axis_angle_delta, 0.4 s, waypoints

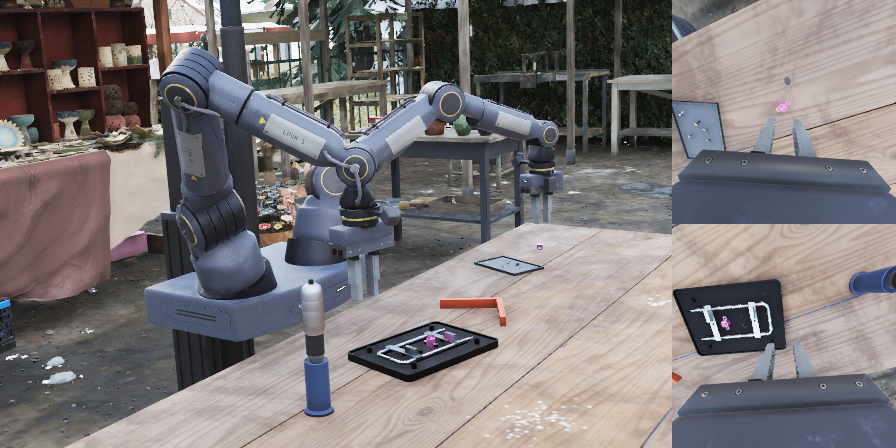R 433 -214 143, 2 0 -100, -25 -97 0, 26. L 374 701 84, 0 0 -100, 42 91 0, 25. Base. Camera 1277 -1429 583, -58 79 -21, 81 58 -6

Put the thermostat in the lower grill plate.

right position: 0.0 0.0 0.0; rotation: 0.72 -0.69 0.13 0.1
left position: -0.3 0.0 -1.2; rotation: -0.01 0.00 -1.00 32.9
base: 0.0 0.0 0.0
